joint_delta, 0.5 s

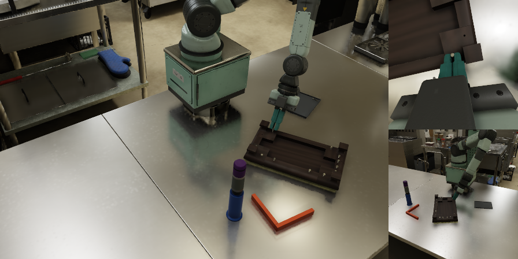R joints -66 59 -32 130 22 8 86, 310 79 51, 17 -42 -89, -89 -45 4, 6. Camera 972 -709 882, -63 42 -65, 56 83 0

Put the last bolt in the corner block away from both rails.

R500500500500500500500515
